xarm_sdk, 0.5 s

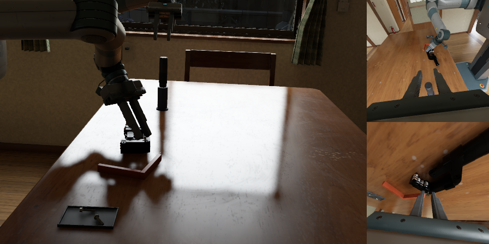R 593 -66 54, 49 -45 -75, 67 74 -1, 22. L 602 369 286, 0 -80 -59, -100 0 0, 38. Base. Camera 748 -1251 490, -3 95 -31, 100 5 4
right.set_servo_cartesian([592.7, -65.7, 53.8, -179.3, 41.5, 138.5])
right.set_gripper_position(149)
left.set_servo_cartesian([602.5, 368.6, 285.9, -179.6, -53.6, -90.1])
left.set_gripper_position(254)
base.move(0.0, 0.0, 0.0)

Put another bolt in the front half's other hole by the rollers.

right.set_servo_cartesian([592.2, -65.5, 59.5, -179.2, 41.5, 138.5])
right.set_gripper_position(111)
left.set_servo_cartesian([602.4, 368.6, 286.0, -179.6, -53.6, -90.1])
